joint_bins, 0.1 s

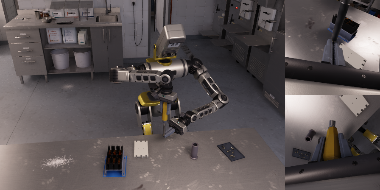R joints 117 34 -98 89 -68 97 106, 461 -148 1067, 0 0 -100, -77 -63 0, 28. L joints 53 23 -78 98 -129 14 6, 457 -139 898, 34 -91 -23, -94 -35 1, 3. Torso joints 366. Base. Camera 1615 -610 1864, -84 24 -49, 28 96 0

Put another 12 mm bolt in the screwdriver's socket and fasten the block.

128 128 128 128 128 128 128 0 128 128 128 128 128 128 128 0 128 128 128 128
